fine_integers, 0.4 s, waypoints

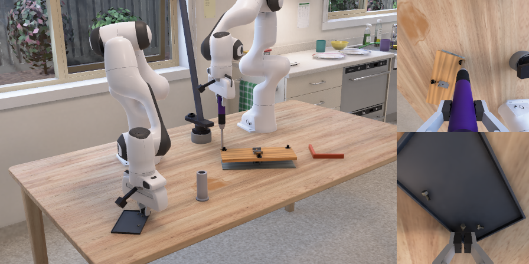R 499 -606 22, 0 0 -100, -99 -16 0, 3. L 272 -89 268, 0 -1 -100, -97 26 0, 30. Camera 1762 -1279 768, -77 55 -31, 59 81 -2
49943,-60642,2162,23868,-20389,-43,335,27175,-8873,26757,19076,-24890,55,3036

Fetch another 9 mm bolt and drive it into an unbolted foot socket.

50061,-60997,2051,23831,-20442,-37,667,27180,-8866,26856,19080,-24890,57,5
